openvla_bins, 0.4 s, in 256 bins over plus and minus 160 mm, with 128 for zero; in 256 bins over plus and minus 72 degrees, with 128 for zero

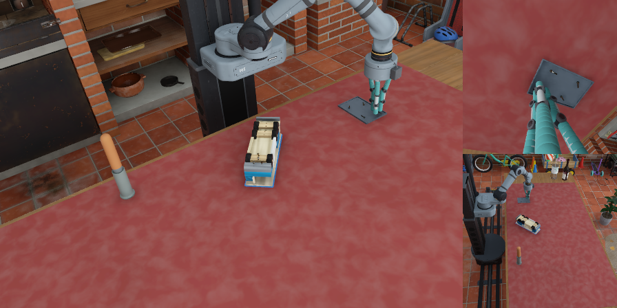R 507 -160 1491, 13 77 63, -98 17 -1, 11. Base. Camera 906, -13 -77 -63

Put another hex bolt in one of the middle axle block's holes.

135 125 134 128 126 127 22 128 128 128
